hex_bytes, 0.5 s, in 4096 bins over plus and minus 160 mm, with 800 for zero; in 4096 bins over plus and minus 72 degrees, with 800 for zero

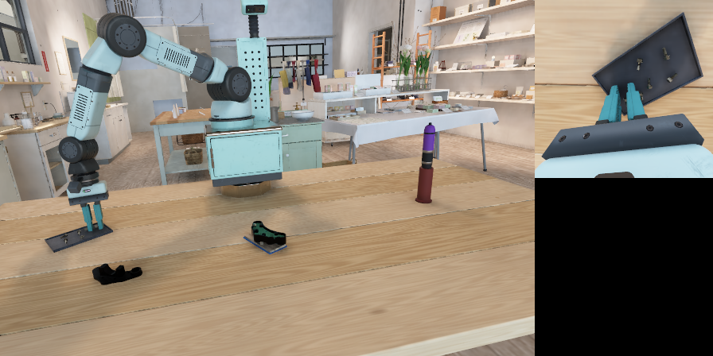R -518 375 848, 4 99 -10, -92 0 -39, 16. Camera 392, -2 29 96, 100 6 0

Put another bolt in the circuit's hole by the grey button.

800800800800800800ED5
